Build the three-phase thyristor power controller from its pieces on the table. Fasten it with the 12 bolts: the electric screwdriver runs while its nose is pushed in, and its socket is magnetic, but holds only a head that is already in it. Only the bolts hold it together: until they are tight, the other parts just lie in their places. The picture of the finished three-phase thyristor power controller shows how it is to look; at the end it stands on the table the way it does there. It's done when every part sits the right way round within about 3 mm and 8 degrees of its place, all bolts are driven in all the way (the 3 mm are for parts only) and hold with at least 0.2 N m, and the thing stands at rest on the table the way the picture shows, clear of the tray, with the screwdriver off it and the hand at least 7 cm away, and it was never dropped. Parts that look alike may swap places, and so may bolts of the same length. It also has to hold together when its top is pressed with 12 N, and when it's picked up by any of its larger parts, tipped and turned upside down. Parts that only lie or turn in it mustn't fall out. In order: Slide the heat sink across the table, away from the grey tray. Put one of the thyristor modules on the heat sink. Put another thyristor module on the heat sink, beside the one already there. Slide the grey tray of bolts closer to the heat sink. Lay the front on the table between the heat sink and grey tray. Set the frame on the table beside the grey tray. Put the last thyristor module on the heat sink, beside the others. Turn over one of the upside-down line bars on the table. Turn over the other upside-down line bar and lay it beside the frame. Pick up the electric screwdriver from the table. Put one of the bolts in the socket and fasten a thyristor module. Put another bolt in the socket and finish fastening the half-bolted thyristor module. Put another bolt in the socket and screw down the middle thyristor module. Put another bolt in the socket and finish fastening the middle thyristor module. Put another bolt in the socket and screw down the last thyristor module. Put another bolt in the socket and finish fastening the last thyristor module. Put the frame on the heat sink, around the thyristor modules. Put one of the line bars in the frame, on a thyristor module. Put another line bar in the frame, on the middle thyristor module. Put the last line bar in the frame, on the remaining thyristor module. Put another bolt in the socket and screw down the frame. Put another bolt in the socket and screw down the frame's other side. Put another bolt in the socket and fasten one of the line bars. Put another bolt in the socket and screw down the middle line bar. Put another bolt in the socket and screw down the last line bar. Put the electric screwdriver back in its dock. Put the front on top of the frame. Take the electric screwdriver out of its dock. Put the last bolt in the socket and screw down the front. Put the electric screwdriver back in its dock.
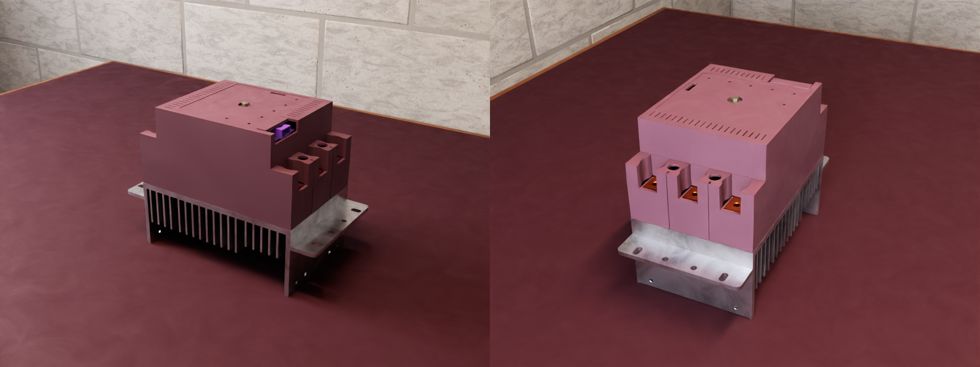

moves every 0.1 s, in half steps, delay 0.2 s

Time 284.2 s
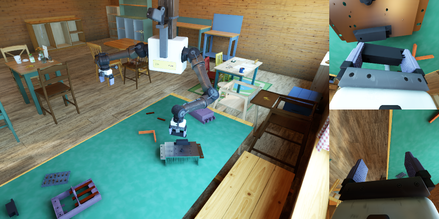C532 R384662608500600499586500449094e357638682 L523716510500600500403500524088e583669566

L518536453498474499500
L504538480
L500526497
L499510502500500500500
hold
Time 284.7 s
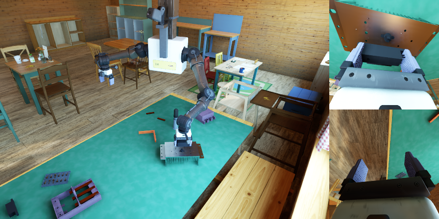C532 R384662608500600499586500449094e357638682 L530723494500600499400500496088e575667563

hold
hold
hold
hold
hold
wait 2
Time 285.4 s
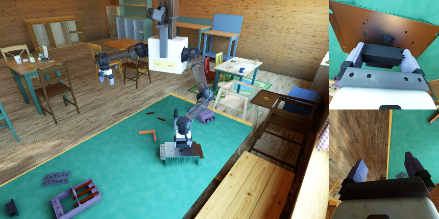C532 R384662608500600499586500449094e357638682 L530726494500600498400500496088e574668563

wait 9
L500502500
L500512503502502501500
L500522503
L500522503503500500500
L500516500
L498510499
L500506500
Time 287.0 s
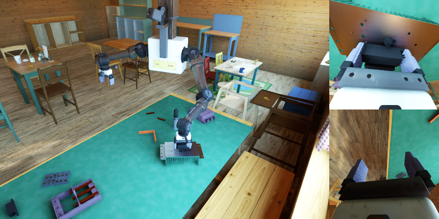C532 R384662608500600499586500449094e357638682 L530730495500600500400500496088e573669563

L500506500
L500506500
hold
hold
hold
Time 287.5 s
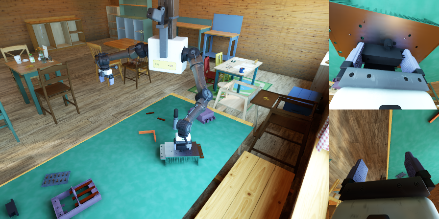C532 R384662608500600499586500449094e357638682 L530731495500600500400500496088e572669563

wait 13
L500500500500500500514
hold
hold
hold
hold
L500494500
L500486500
L500478500
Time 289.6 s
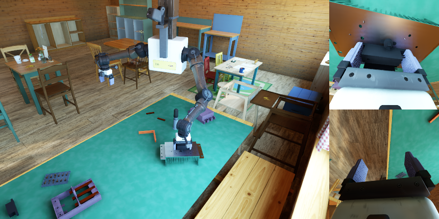C532 R384662608500600499586500449094e357638682 L530731495500600500400500496094e572669563

L500470500
L499452502
L500434500
L500430500
L498438499
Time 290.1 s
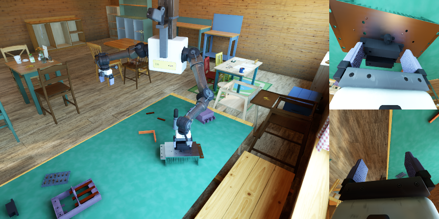C532 R384662608500600499586500449094e357638682 L530724495500600500400500496094e574668563

L498462499
hold
hold
hold
hold
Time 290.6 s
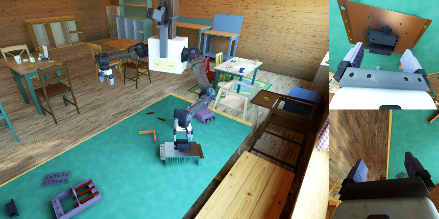C532 R384662608500600499586500449094e357638682 L530712495500600500400500496094e577664561

hold
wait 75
B500500502
B501501508
B502503518
B502505528
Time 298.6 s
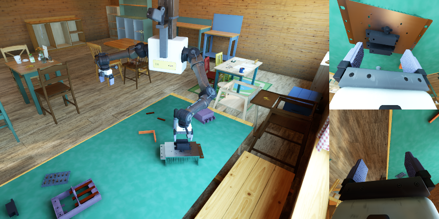C532 R384662607500600499586500449094e357638682 L530712495500600500400500496094e577664561

B502506538
B503507546
B504509554
L500498500 B505510561
B506511567
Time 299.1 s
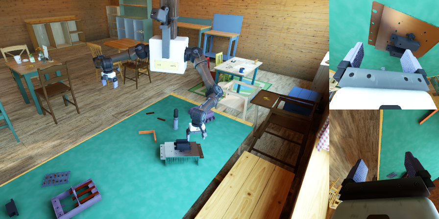C532 R396662590500600499592500460094e358638663 L555712497500600500401500483094e591664568

B507512573
B509512577
B510512581
B510512583
B511512585
